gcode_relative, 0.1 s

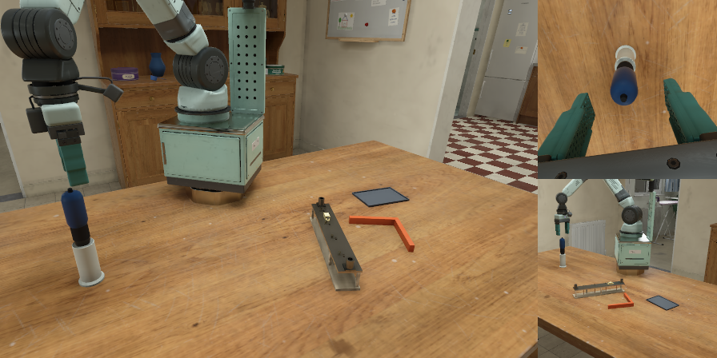R 456 -77 243, -1 1 -100, 65 76 0, 71. Camera 911 387 472, -89 -21 -40, -24 97 2

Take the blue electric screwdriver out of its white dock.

G91 G1 X0.7 Y-2.2 Z-3.8 A-0.2 B-0.2 C-0.1 S71.3
